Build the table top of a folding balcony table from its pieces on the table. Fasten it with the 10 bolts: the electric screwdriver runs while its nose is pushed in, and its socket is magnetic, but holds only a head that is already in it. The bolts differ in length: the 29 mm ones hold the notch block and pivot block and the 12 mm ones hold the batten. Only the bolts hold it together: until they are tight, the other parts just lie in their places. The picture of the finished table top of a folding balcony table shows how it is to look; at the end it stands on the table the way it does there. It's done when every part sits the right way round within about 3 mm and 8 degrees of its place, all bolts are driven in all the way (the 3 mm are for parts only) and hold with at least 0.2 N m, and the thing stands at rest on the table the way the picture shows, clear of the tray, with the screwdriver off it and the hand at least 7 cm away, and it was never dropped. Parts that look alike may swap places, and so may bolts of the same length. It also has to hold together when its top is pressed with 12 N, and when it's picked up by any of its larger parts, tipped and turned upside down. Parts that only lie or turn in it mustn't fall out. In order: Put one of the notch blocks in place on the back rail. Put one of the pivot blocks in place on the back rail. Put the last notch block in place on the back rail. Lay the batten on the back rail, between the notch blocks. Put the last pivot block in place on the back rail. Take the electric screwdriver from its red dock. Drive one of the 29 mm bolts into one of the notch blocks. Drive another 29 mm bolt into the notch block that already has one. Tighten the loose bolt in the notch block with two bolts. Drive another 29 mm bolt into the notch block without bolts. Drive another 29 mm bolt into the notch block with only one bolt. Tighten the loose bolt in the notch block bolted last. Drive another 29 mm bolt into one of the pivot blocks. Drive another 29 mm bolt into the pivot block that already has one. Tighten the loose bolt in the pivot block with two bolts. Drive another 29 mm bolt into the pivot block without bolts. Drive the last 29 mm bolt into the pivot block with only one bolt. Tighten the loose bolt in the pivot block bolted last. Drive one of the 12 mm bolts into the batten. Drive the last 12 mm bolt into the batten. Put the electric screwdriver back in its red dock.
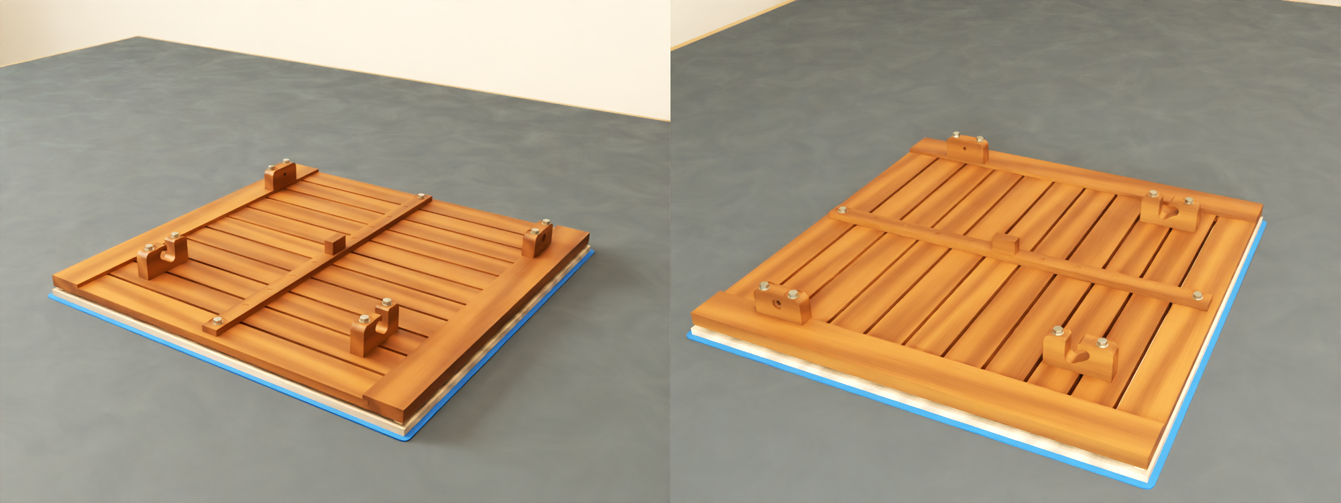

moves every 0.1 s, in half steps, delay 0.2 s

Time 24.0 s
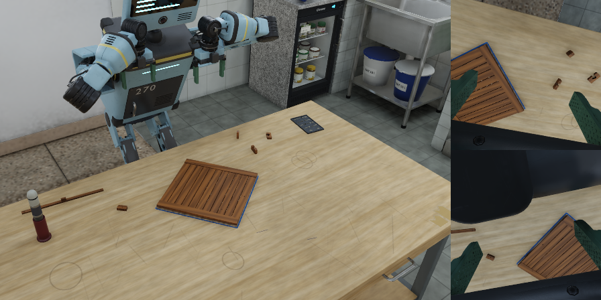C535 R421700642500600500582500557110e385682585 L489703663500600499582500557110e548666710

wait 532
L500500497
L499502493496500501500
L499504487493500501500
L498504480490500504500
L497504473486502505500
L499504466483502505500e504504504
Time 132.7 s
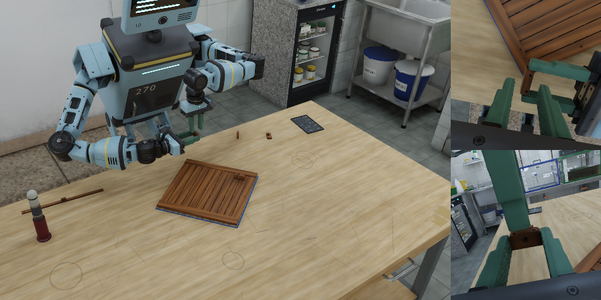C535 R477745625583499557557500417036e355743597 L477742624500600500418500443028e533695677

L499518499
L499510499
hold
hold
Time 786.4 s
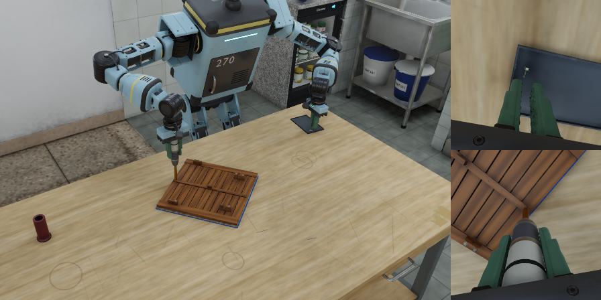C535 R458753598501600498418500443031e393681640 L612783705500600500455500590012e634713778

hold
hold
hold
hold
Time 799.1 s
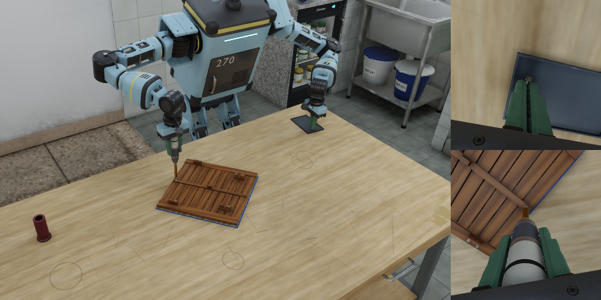C535 R459747599501600498418500443031e393680640 L610781703498600498454501589002e634714777

R569462529 L440464433475494538500
R583468536 L431470423469494544500
R593470541 L427470415468494545500
R595468541e570506446 L425468414469494546500
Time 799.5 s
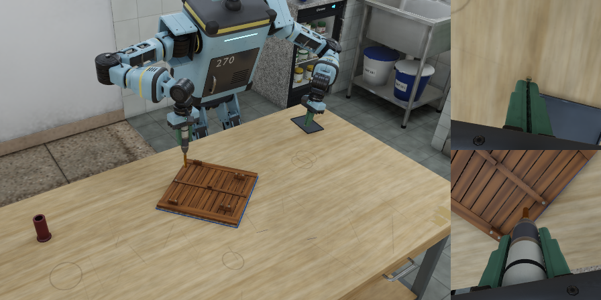C535 R473738605501600498418500443031e400682633 L598773690474595481450504586002e633716774

R598468538 L427468412469494549500
R600468540 L427468412468496548500
R600470542 L428468414469496546500
R595470544 L427468415470496548500
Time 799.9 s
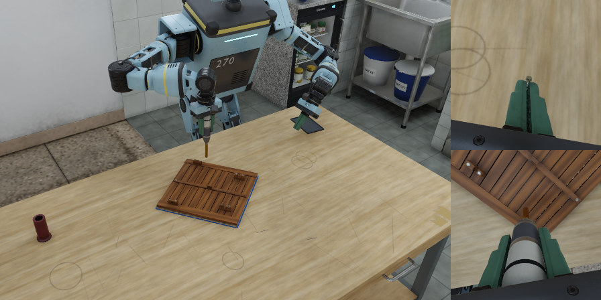C535 R496731615501600498418500443031e416683622 L580765669442570458445505583002e629725768

R594468542 L427466415470496548500
R594468539e601488472 L428464420470496548500
R596468538 L432464424473496545500
R595468541 L437472433478496536500
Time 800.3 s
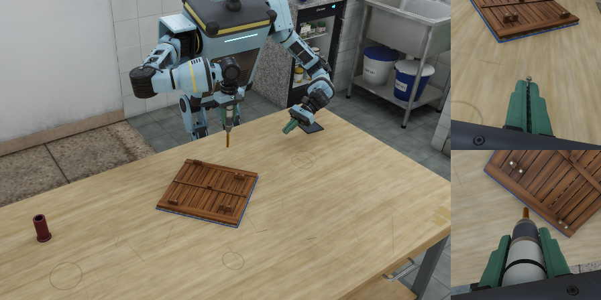C535 R514725622501600498418500443031e438682614 L566759653426539446442502581002e618738759

R595468544 L441484443484498525500
R591472539 L447494453492498515500
R583480533 L457504464495500507500
R569492532 L469508477499500501500
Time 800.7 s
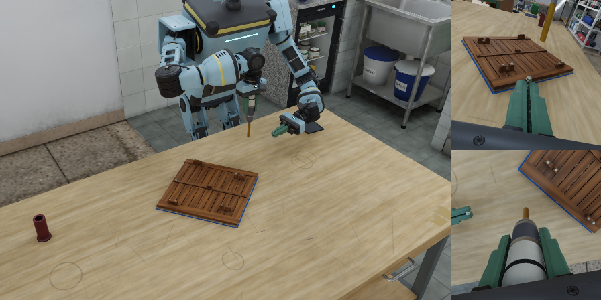C535 R535719631500600498418500443031e461680612 L554755640421517441440500580002e605746749

R555500531 L480506486
R537506523
R520508514
R507504507
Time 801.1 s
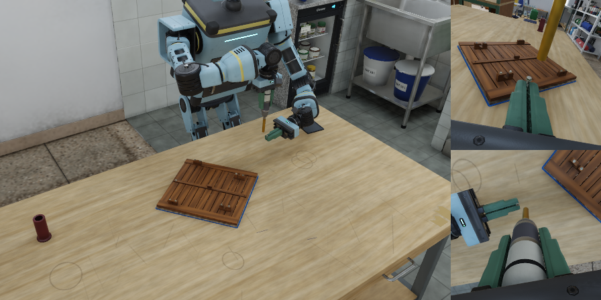C535 R547719637501600498418500443031e475679614 L549756636421516441440500580002e602747745

hold
R500498500
hold
hold
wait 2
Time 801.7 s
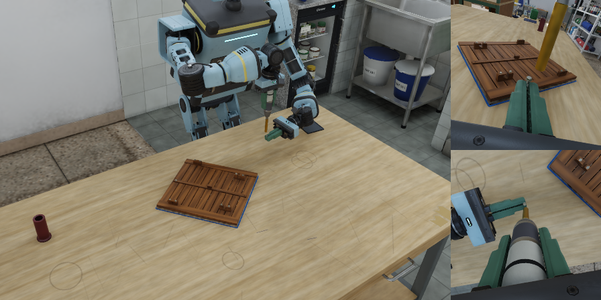C535 R548719638501600499418500443031e476680615 L549756636421516441440500580002e602747745

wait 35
R501500499
R503502495
R503504495
R504506496
R503506497
R503504497 L500498500
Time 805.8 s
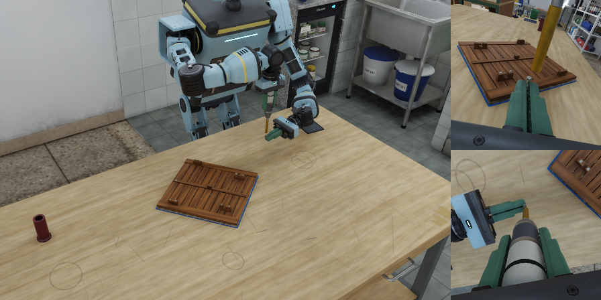C535 R549721637501600499418500443031e476680615 L549756636421516441440500580002e602747745

R503504497
R504506496
R503506497
hold
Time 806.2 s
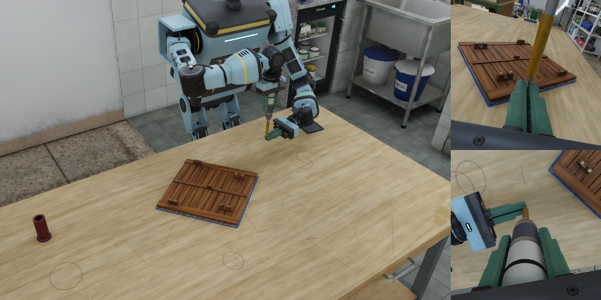C535 R550722637501600498418500443031e476681615 L549756636421516441440500580002e602747745

R501500501
hold
R500500503
R497500505
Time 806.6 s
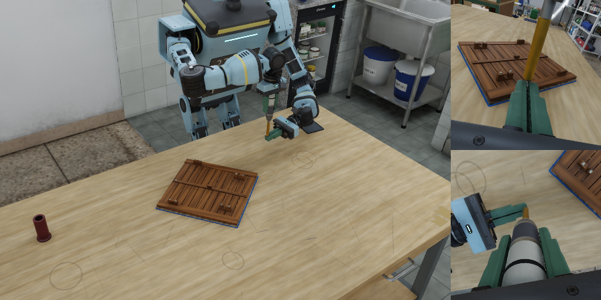C535 R550723637501600498418500443031e477681615 L549756636421516441440500580002e602747745

R496500504
R494500500
hold
R497500497
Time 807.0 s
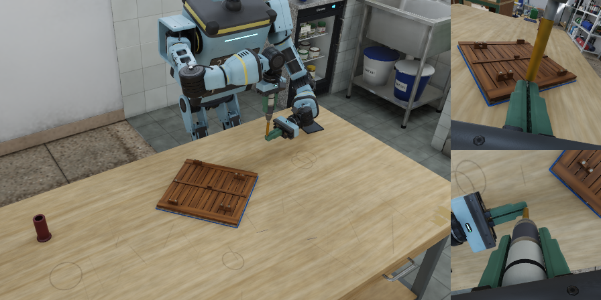C535 R549723637501600498418500443031e476681615 L549756636421516441440500580002e602747745

R500500497
R503502497
R504502499 L500498500499500501500
R504502502
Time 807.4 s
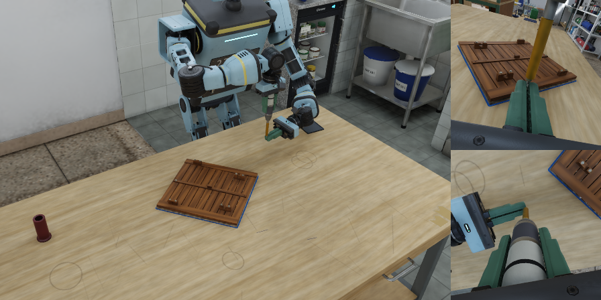C535 R549723637501600499418500443031e476681615 L549756636421516441440500580002e602747745

R503502503
R501502504
R498502504501500499500
hold
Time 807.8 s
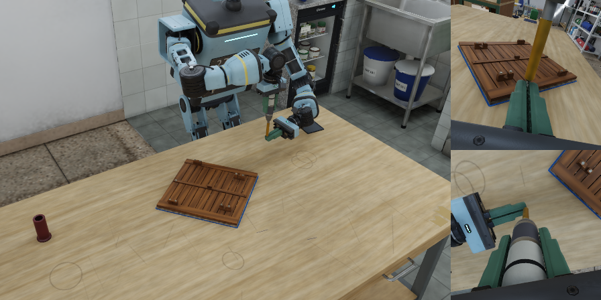C535 R550723637500600498418499443031e477681615 L549756636421516441440500580002e602747745

R497502503 L499498499
R497502500
hold
R500500497
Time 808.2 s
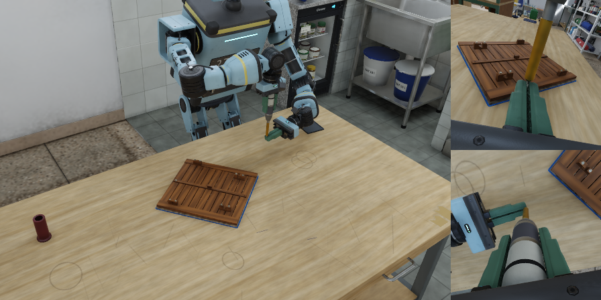C535 R549723637501600498418500443031e476681615 L549756636421516441441500580002e602747745

R501502499
R503504503
R501508504
R501510504
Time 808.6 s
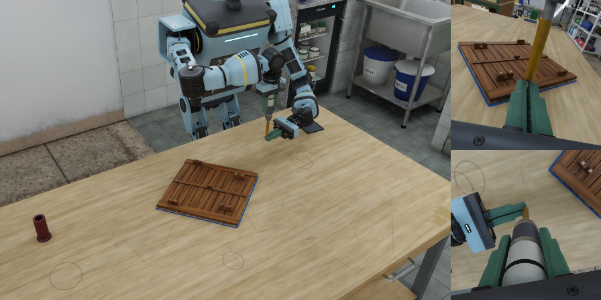C535 R549723637501600498418500443031e476681615 L549756636421516441440500580002e602747745

R500512503
R503514503
hold
hold
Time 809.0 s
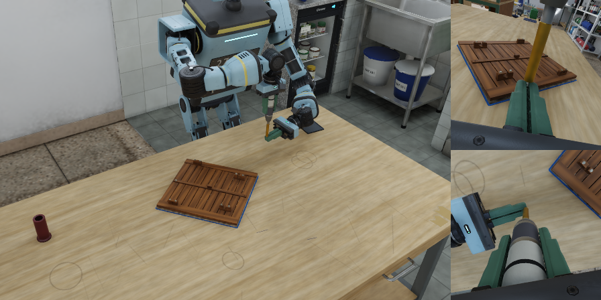C535 R549725637500600498418499443031e476682615 L549756636421516441440500580002e602747745

R500504503
R500500503
hold
hold
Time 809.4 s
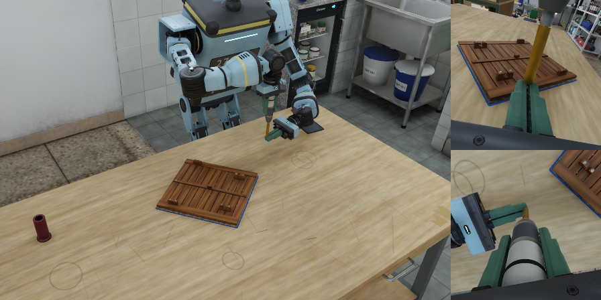C535 R550724637501600498418499443031e476682615 L549756636421516441441500580001e602747745

hold
hold
hold
hold
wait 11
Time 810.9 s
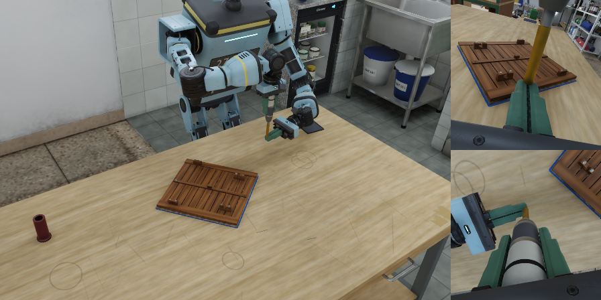C535 R550724637501600498418499443031e477682615 L549756636421516441441500580001e602747745

hold
hold
hold
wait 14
L500498500500500500514
